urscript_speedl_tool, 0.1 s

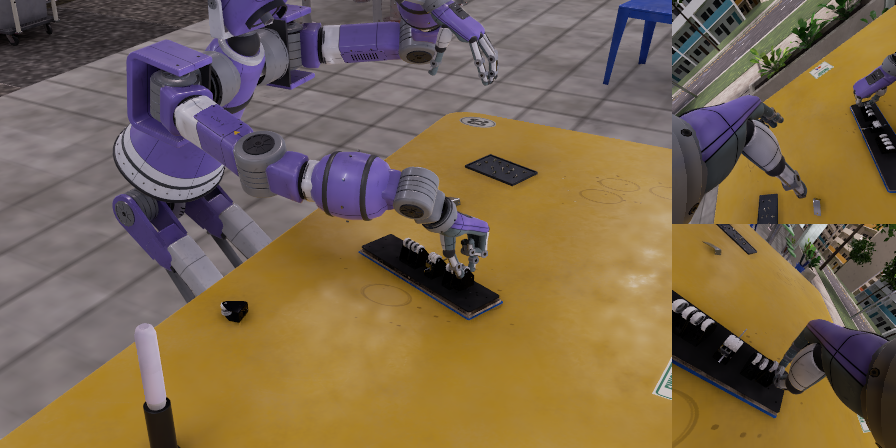R 212 836 1354, 13 99 -6, 80 -7 60, 6, tips 15 32 124, 15 60 125, 7 45 63, -10 43 56. L 227 564 1643, 0 100 0, -84 0 54, 96, tips 15 12 123, 21 -106 124, 4 -106 125, -13 -107 122. Base. Camera 905, -2 48 88, 100 3 0

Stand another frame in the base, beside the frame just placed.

speedl(in_tool([0.002, -0.002, 0.008, 0.00, 0.00, 0.00]), a=5) # right
rq_move(255) # right
set_thumb([0.000, 0.000, 0.000]) # right
set_index([0.000, 0.000, 0.000]) # right
set_middle([0.000, 0.000, 0.000]) # right
set_ring([0.000, 0.000, 0.000]) # right
speedl(in_tool([0.000, 0.000, 0.000, 0.00, 0.00, 0.00]), a=5) # left
rq_move(0) # left
set_thumb([0.000, 0.000, 0.000]) # left
set_index([0.000, 0.000, 0.000]) # left
set_middle([0.000, 0.000, 0.000]) # left
set_ring([0.000, 0.000, 0.000]) # left
set_base([0.000, 0.000, 0.00])
